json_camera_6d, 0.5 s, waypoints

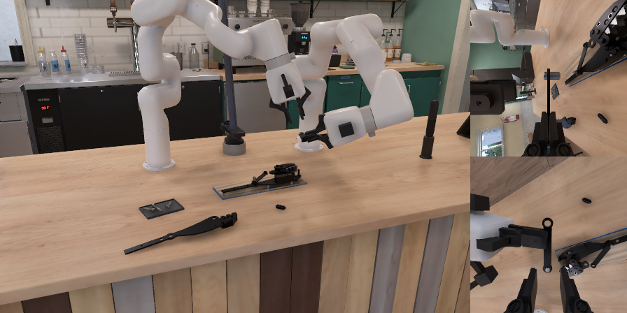R 181 -131 1140, 33 91 24, -94 31 15, 30. L 229 -62 1115, -92 28 29, 35 91 23, 3. Camera 1268, -1 -95 -32
{"right": {"position": [0.181, -0.131, 1.140], "rotation": [-0.061, 0.279, -0.958, -0.940, 0.306, 0.149], "gripper": 0.030}, "left": {"position": [0.229, -0.062, 1.115], "rotation": [0.201, -0.316, 0.927, 0.348, 0.908, 0.234], "gripper": 0.003}}

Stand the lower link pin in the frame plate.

{"right": {"position": [0.198, -0.083, 1.153], "rotation": [-0.054, 0.267, -0.962, -0.941, 0.308, 0.138], "gripper": 0.030}, "left": {"position": [0.229, -0.062, 1.115], "rotation": [0.201, -0.317, 0.927, 0.348, 0.908, 0.235], "gripper": 0.000}}
